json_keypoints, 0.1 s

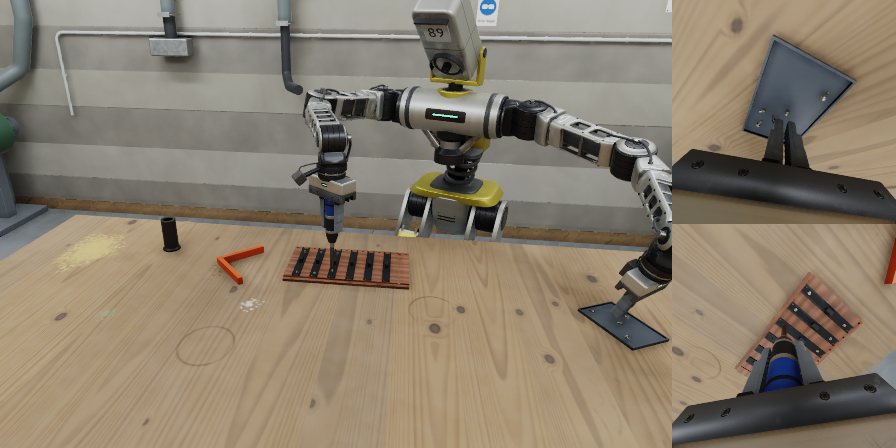R 570 -100 146, -1 0 -100, -26 -97 0, 32. L 418 523 32, -17 -30 -94, 88 -48 0, 5. Base. Camera 1491 454 623, -79 -46 -40, -51 86 1
{"right": {"points": [570.3, -100.7, 266.2, 576.3, -75.2, 146.2, 563.1, -125.0, 146.1]}, "left": {"points": [437.5, 558.2, 145.0, 428.5, 516.6, 32.2, 406.8, 528.4, 32.2]}, "base": [0.0, 0.0, 0.000]}

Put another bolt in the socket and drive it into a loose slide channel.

{"right": {"points": [571.1, -100.2, 265.2, 575.9, -79.5, 145.2, 565.2, -119.7, 145.1]}, "left": {"points": [437.4, 558.2, 143.1, 429.7, 515.9, 30.2, 405.6, 529.1, 30.2]}}
